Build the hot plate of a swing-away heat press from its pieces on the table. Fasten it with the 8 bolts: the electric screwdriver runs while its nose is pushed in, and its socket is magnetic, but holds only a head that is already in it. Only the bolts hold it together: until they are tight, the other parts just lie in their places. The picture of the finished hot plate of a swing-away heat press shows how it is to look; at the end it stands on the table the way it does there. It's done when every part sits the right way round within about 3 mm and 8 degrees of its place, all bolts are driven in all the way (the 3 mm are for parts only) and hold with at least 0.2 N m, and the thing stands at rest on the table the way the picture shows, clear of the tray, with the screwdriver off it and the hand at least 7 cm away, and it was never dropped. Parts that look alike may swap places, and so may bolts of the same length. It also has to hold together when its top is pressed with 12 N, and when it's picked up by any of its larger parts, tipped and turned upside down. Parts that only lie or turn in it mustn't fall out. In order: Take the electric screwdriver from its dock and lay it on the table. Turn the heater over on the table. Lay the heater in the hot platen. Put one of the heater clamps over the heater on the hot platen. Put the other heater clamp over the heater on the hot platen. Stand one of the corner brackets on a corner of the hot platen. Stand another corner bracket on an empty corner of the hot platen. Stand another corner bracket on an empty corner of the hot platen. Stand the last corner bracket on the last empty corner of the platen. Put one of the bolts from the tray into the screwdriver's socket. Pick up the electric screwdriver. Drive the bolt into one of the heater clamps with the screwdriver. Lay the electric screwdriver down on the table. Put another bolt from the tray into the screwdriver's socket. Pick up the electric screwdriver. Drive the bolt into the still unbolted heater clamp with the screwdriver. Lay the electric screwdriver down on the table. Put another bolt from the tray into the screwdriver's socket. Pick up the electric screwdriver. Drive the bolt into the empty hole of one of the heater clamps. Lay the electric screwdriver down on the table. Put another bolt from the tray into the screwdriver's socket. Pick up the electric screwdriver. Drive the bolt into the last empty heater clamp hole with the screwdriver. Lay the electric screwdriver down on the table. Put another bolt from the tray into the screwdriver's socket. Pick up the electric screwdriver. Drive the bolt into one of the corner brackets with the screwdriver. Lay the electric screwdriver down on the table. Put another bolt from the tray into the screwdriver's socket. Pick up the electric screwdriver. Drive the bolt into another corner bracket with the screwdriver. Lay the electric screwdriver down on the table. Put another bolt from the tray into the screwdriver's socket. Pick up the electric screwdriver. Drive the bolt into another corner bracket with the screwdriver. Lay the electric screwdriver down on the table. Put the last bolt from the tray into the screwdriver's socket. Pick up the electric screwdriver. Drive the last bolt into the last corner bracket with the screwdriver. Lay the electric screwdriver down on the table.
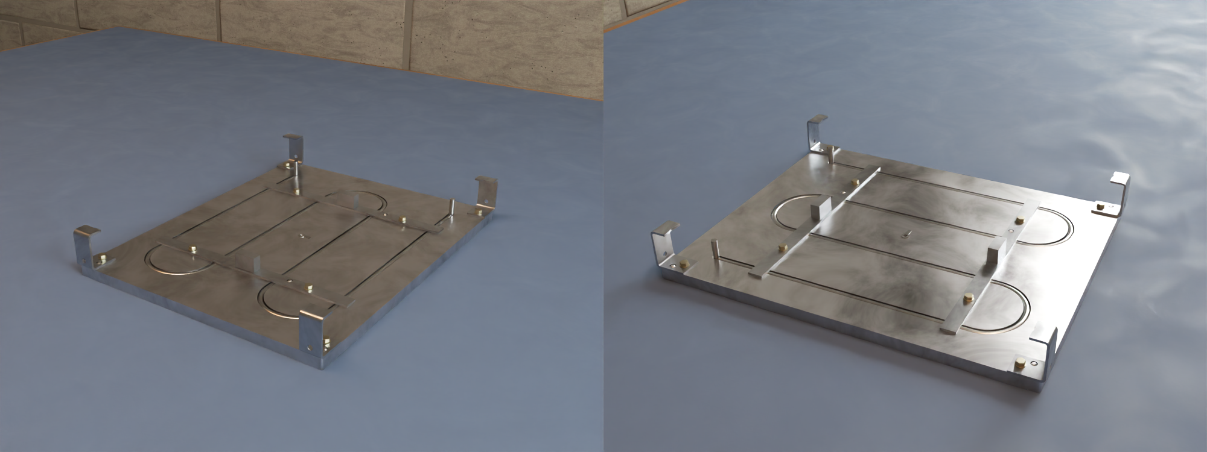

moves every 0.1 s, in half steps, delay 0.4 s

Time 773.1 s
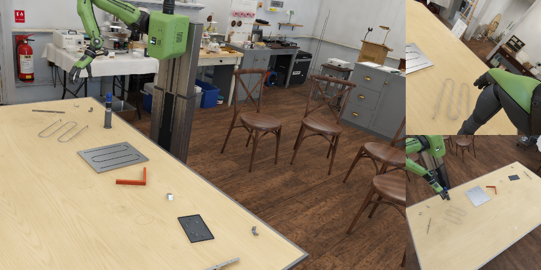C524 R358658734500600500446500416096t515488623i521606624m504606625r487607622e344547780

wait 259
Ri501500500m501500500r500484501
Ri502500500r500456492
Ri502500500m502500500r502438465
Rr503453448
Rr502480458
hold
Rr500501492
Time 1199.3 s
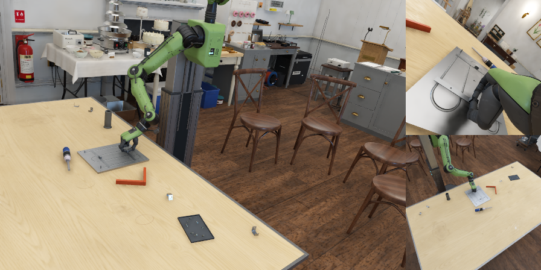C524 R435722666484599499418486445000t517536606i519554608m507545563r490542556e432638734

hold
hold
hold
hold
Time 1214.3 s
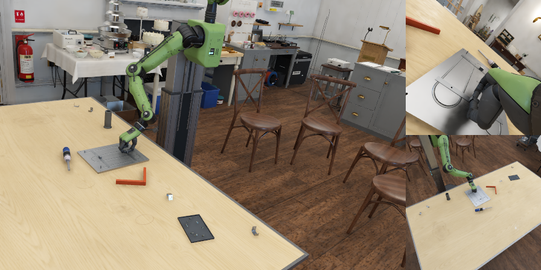C524 R435724665487599498424489436000t518537605i519554607m507545563r490543556e430636735

Rt500502499i500497499
Rt500499500i500501500
Rt500498500i500502500
Rt500497500i500503500
Rt500496500i499504500
R500500500t500494501i499508500m500499504r500499503
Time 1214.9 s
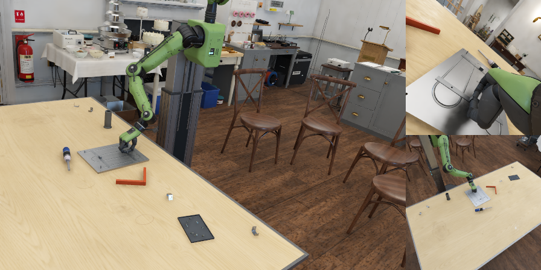C524 R435724665487599498424489436000t518538605i519554607m507545563r490543556e430636735

Rt500496501m500499506r500499505
Rm500500506r500499505
Rm500500506r500499506
Rt500498501m500499505r500499505
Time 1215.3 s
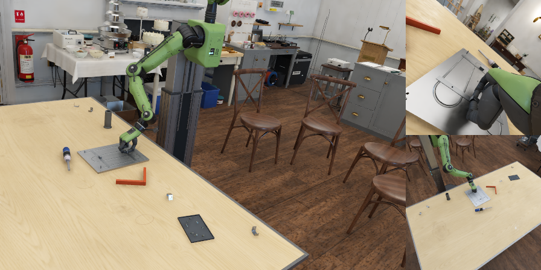C524 R435724665487599498424489436003t518534605i518558607m507545563r490543556e430636735

Rm500499504r500499504
hold
hold
Rt499498502
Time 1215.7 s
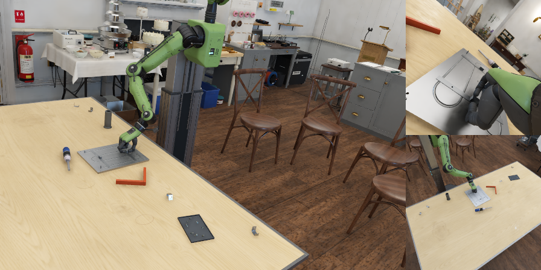C524 R435724665487599498424489436008t518531606i518563607m507544571r490541563e430636735

hold
Rm500500501
Rt499497502
hold
hold
hold
Rt500496502
hold
Rt500496503
Rt500495503
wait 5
Rt499494503
hold
Rt499493503
hold
hold
R498494500
R500486502498500502500
R500472502497498504500t500495501
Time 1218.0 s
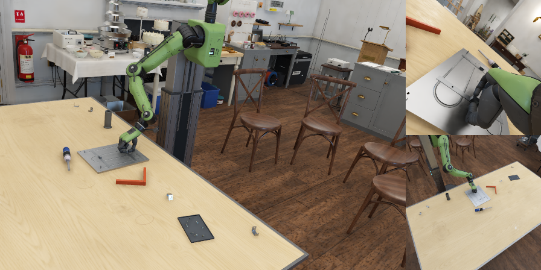C524 R435724665487599498424489436008t517531606i518564607m507543574r490540566e430636735

R500462500495498505500t501501499
R500464500495500505500t501504498
R500472500495500503500t501505499
R500482500t500503499
hold
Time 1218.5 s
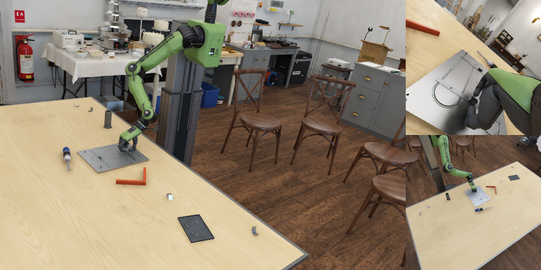C524 R435721666487599497425488435014t517525608i518564607m507543574r490540566e428634735

hold
hold
hold
hold
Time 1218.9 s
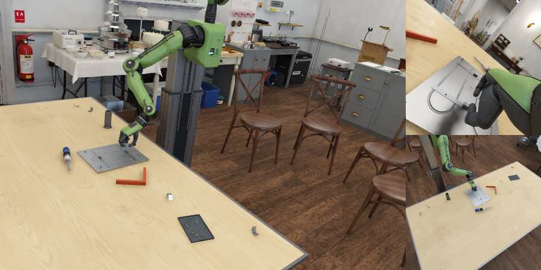C524 R435715665484599494425484436009t518530607i518564607m507543574r490540566e425630734

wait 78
R502494500
R502488500498500502500
R500484500
R500482500498498502500
R502488502
R502494502
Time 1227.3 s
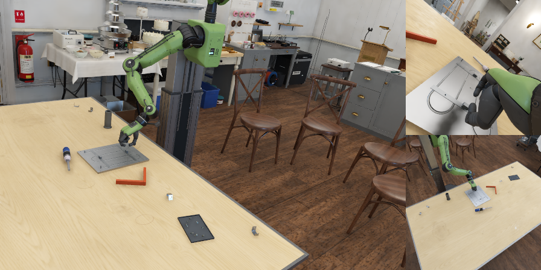C524 R435715666484598493425483436009t518530606i518564607m507543574r490540566e425629734

hold
hold
hold
hold
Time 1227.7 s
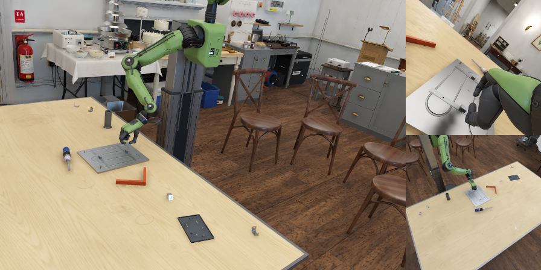C524 R435712666483598492426482435009t518530606i518564607m507543574r490540566e423626733

hold
Rt500501500i500499502
Rt500503497i499496508
Rt501509490i499492515
Rt503512479i499488514
Rt503510481i500488507
Rt502505486i501491501
Ri501495499
Rt500500496
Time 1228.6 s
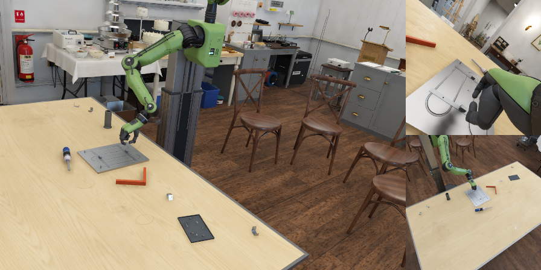C524 R435712666483598492426482435003t518534602i517561618m507543574r490540566e423626733

Rt500500498i500499500
hold
Ri500499500
hold
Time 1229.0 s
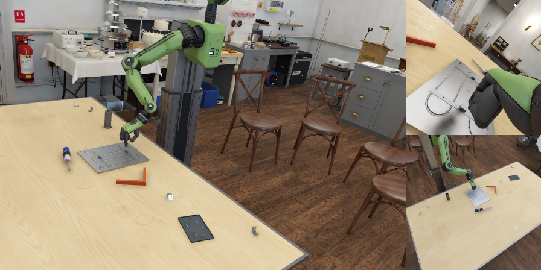C524 R435712666483598492426482435000t521544582i517549625m507543574r490540566e423626733

hold
hold
hold
hold
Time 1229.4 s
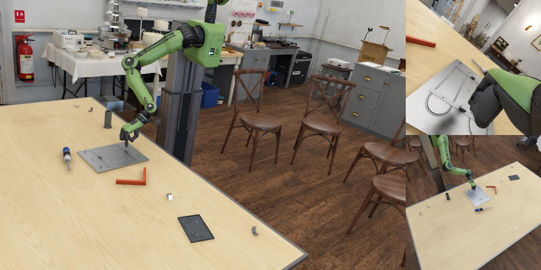C524 R435712666483598492426482435000t521544581i517548624m507543574r490540566e423626733

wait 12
R503494496500498502500
R507484485501488504500
R515474474503480507500
R521468463505472509500
R528468454503470507500
R536476445502468502500
R543484440500468498500
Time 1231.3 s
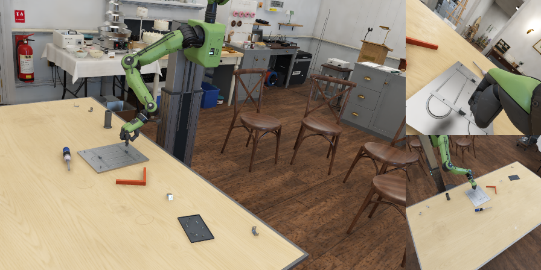C524 R436710664481598491430481431000t521544581i517548624m507543574r490540566e423625732

R547492437499468496500
R552498436497468493500
R553506438498470489500
R550514448496472489500
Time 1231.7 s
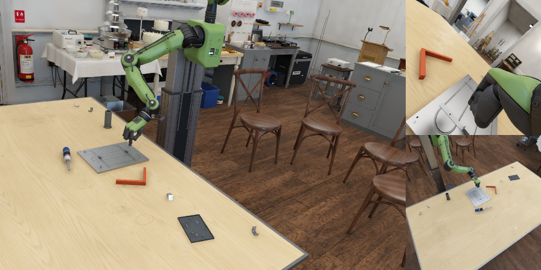C524 R442704653480597489447480417000t521544581i517548624m507543574r490540566e423622727

R539516462496478489500
R526514476497486491500
R514508490
hold
